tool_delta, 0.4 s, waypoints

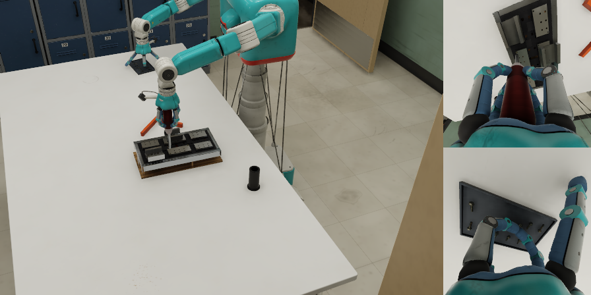R -386 1219 2272, 0 100 0, 14 0 -99, 0, tips 0 -5 111, 90 0 113, 0 4 111, -92 0 112. L -185 1021 1472, -2 100 1, -72 -2 69, 26, tips 0 21 122, 20 0 122, 0 -19 122, -19 0 122. Base. Camera 1233, 0 61 79, 100 -1 0

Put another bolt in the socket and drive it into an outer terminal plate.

R500499497t500504497i500500500m500494495r500500499 L500500499500500500485t502470480i460508467m511529481r528511483 B500500500
